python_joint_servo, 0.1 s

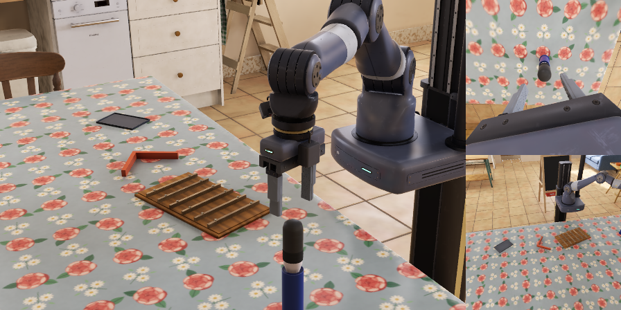R joints -38 63 24 -1 92 111, 572 403 245, 1 -1 -100, -95 -31 -1, 69. Torso joints 499. Base. Camera 1099 1287 773, -39 -83 -40, -90 44 -3
arm.servo_j([-0.671, 1.104, 0.424, -0.012, 1.609, 1.930])
arm.gripper.move(0.069)
torso.move(0.499)
base.move(0.000, 0.000, 0.000)

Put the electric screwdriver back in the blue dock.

arm.servo_j([-0.671, 1.103, 0.395, -0.012, 1.641, 1.930])
